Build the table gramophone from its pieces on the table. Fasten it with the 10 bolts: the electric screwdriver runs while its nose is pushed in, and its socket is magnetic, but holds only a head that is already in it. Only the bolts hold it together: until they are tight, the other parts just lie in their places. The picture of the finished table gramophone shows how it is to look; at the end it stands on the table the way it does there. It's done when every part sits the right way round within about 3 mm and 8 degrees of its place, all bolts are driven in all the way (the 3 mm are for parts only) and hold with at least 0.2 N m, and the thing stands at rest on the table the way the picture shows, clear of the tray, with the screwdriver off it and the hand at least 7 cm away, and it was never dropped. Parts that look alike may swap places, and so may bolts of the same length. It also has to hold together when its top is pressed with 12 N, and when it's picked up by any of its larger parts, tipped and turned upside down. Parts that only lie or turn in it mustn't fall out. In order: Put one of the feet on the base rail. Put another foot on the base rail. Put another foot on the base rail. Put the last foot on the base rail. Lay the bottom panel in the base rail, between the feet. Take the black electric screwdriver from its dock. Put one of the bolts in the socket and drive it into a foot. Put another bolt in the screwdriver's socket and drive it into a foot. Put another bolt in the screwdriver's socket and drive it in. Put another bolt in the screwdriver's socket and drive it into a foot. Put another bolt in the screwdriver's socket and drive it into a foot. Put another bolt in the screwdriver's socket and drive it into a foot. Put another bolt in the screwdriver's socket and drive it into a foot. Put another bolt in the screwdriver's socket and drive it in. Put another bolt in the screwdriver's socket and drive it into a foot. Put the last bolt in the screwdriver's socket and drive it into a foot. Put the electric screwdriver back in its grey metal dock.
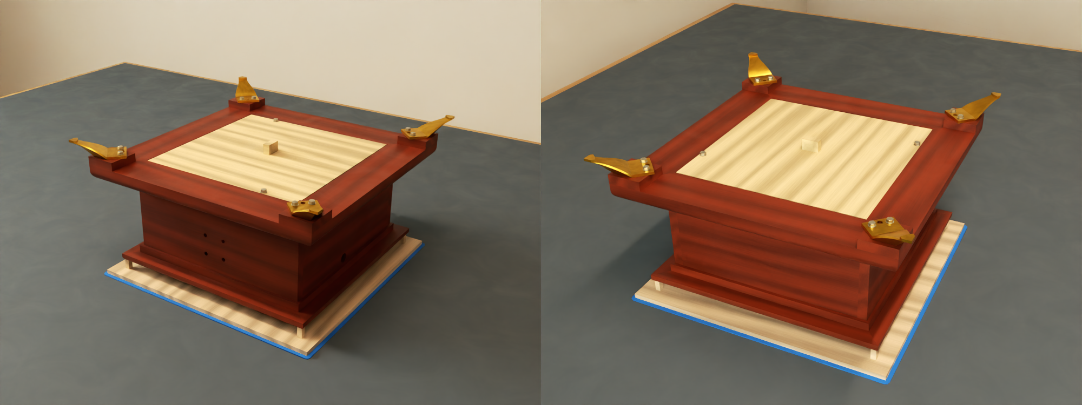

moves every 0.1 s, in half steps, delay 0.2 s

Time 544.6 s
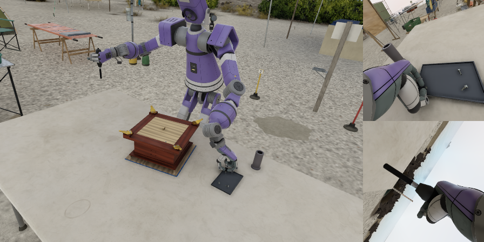C530 R370609615401510498503508400000t512551618i520532617m507541572r490539569e441610709 L572693472491598483400492506000t517464606i518441608m506457574r490460566e583616544

Lt501502501
Li500500501
Lt501502502
L500504500
L500502500t500497501i500504500
Li500505500
L502502501t500497501i500505500
Lt500498501i501505500
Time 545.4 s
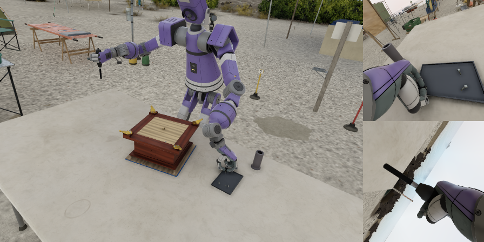C530 R370609615401510498503508400000t512551618i520532617m507541572r490539569e441610709 L572693471491598483400492506000t517463606i519444608m506457574r490460566e583616544

L502502501t500498501
Lt500497500i500502499
Lt500496500i500501499
Lt500501500i500502499
